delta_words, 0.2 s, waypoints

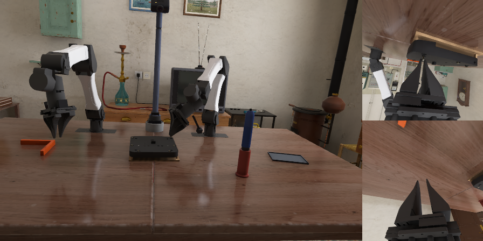R -419 284 852, 21 96 -19, 67 0 75, 18. L -20 325 1092, -73 64 -24, 32 1 -95, 6. Camera 386, 2 23 97, 100 -7 0

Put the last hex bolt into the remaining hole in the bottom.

R right 0 L down 5 away 1 tipaway 1 close 1
